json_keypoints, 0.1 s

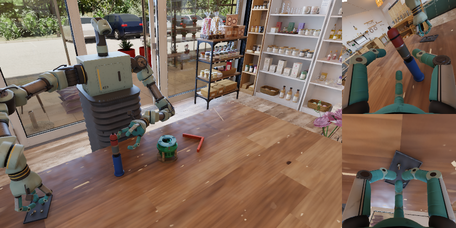R 523 -502 808, 0 6 -100, -43 -90 -6, 14, tips 0 -15 133, 13 8 132, -13 7 132. L 484 -109 918, 50 -87 -1, -87 -50 0, 66, tips 0 41 147, 36 -20 147, -36 -21 147. Base. Camera 1256 -400 1460, -72 52 -46, 59 81 -1
{"right": {"points": [523.2, -509.4, 927.3, 530.0, -486.6, 808.5, 515.4, -517.0, 806.7], "thumb": [0.0, -15.0, 133.0], "index": [13.0, 7.8, 132.3], "middle": [-12.9, 6.9, 132.3]}, "left": {"points": [423.7, -4.7, 919.4, 446.4, -130.2, 917.5, 521.2, -86.9, 917.8], "thumb": [0.0, 41.4, 146.7], "index": [35.5, -20.4, 146.6], "middle": [-35.7, -20.7, 146.7]}, "base": [0.0, 0.0, 0.000]}

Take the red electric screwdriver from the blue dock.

{"right": {"points": [523.2, -509.4, 927.4, 529.9, -486.6, 808.6, 515.4, -516.9, 806.7], "thumb": [0.0, -14.9, 133.0], "index": [13.2, 8.0, 132.4], "middle": [-13.1, 7.1, 132.5]}, "left": {"points": [426.2, -8.4, 918.9, 448.7, -134.0, 917.0, 524.0, -90.4, 917.3], "thumb": [0.0, 41.5, 146.8], "index": [35.5, -21.1, 147.1], "middle": [-35.9, -21.0, 146.8]}}
